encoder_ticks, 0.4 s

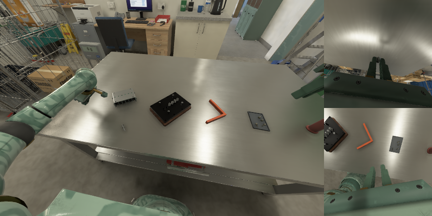R joints 127 70 -93 109 139 -116 59, 487 -348 293, 20 8 -98, 35 -94 0, 17. L joints 52 52 -36 85 75 -130 -34, 535 523 50, 3 54 -84, -100 5 0, 11. Torso joints 236. Base. Head 10 50. Camera 187 13 505, 63 11 -77, 17 -98 0
3498,2841,987,3293,3635,729,2721,17,2636,2636,1635,3021,2900,572,1664,11,236,0,0,2048,2161,2616

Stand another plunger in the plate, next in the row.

3497,2841,987,3293,3635,729,2721,17,2720,2598,1626,3048,3221,405,1929,0,236,0,0,2048,2161,2616
